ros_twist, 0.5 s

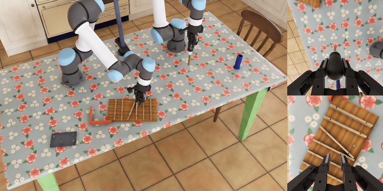R 523 -117 844, 1 -28 -96, -100 -3 -1, 26. L 431 290 1081, -1 -4 -100, -99 17 0, 35. Camera 1603 -565 2151, -62 28 -73, 42 91 -1

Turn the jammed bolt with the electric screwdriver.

right_twist: {linear: {x: -0.026, y: -0.026, z: 0.009}, angular: {x: -0.32, y: 0.11, z: -1.30}}
right_gripper: {position: 0.026}
left_twist: {linear: {x: 0.009, y: -0.127, z: -0.009}, angular: {x: -0.01, y: 0.00, z: 0.26}}
left_gripper: {position: 0.025}
